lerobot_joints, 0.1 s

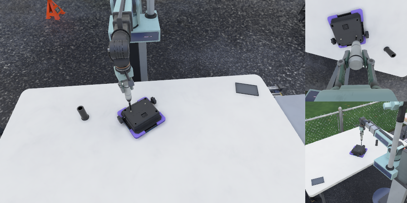R joints 1 99 76 76 1 -99 -22, 655 -5 286, 0 1 -100, 37 -93 -1, 34. Torso joints 685. Base. Camera 1258 71 949, -61 5 -79, 9 100 0
{"j1.pos": 0.6, "j2.pos": 99.3, "j3.pos": 76.0, "j4.pos": 76.0, "j5.pos": 0.7, "j6.pos": -99.1, "j7.pos": -22.5, "grip.pos": 35, "t1.pos": 685.0, "forward.pos": 0.0, "left.pos": 0.0, "turn_left.pos": 0.0}

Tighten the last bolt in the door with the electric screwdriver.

{"j1.pos": 0.5, "j2.pos": 97.6, "j3.pos": 76.6, "j4.pos": 76.6, "j5.pos": 0.5, "j6.pos": -98.1, "j7.pos": -22.4, "grip.pos": 25, "t1.pos": 685.1, "forward.pos": 0.0, "left.pos": 0.0, "turn_left.pos": 0.0}
